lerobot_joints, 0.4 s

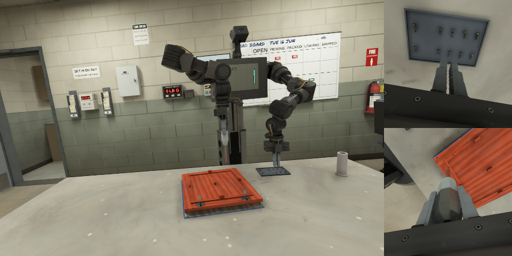R joints 102 39 -116 129 -69 -4 114, 409 -261 251, 0 0 -100, 89 -46 0, 34. L joints 66 -4 -98 66 -74 -19 139, 472 -14 57, 0 0 -100, 34 94 0, 6. Torso joints 843. Base. Camera 1255 -586 428, -97 18 -16, 20 98 -9
{"right_j1.pos": 102.0, "right_j2.pos": 39.0, "right_j3.pos": -116.5, "right_j4.pos": 129.0, "right_j5.pos": -69.1, "right_j6.pos": -4.3, "right_j7.pos": 114.2, "right_grip.pos": 31, "left_j1.pos": 65.6, "left_j2.pos": -4.3, "left_j3.pos": -98.5, "left_j4.pos": 66.0, "left_j5.pos": -73.8, "left_j6.pos": -19.5, "left_j7.pos": 139.1, "left_grip.pos": 6, "t1.pos": 843.5, "forward.pos": 0.0, "left.pos": 0.0, "turn_left.pos": 0.0}

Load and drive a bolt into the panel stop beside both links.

{"right_j1.pos": 102.0, "right_j2.pos": 39.0, "right_j3.pos": -116.5, "right_j4.pos": 129.0, "right_j5.pos": -69.1, "right_j6.pos": -4.3, "right_j7.pos": 114.2, "right_grip.pos": 22, "left_j1.pos": 65.9, "left_j2.pos": -4.8, "left_j3.pos": -100.7, "left_j4.pos": 65.1, "left_j5.pos": -71.9, "left_j6.pos": -18.1, "left_j7.pos": 139.1, "left_grip.pos": 7, "t1.pos": 845.0, "forward.pos": 0.0, "left.pos": 0.0, "turn_left.pos": 0.0}
